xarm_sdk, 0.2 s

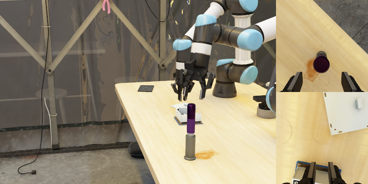R 425 -120 99, 0 1 -100, -98 -19 0, 20. L 536 394 266, 20 19 -96, 71 -71 1, 61. Camera 979 1712 656, -16 -95 -27, -99 17 -1
right.set_servo_cartesian([425.1, -119.9, 99.0, -179.7, 0.5, -79.2])
right.set_gripper_position(198)
left.set_servo_cartesian([535.5, 394.3, 266.2, 179.5, -16.0, 45.3])
left.set_gripper_position(604)

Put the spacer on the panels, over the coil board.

right.set_servo_cartesian([402.5, -164.4, 96.0, -179.9, -0.2, -73.7])
right.set_gripper_position(199)
left.set_servo_cartesian([535.5, 394.3, 266.3, 179.6, -16.0, 45.3])
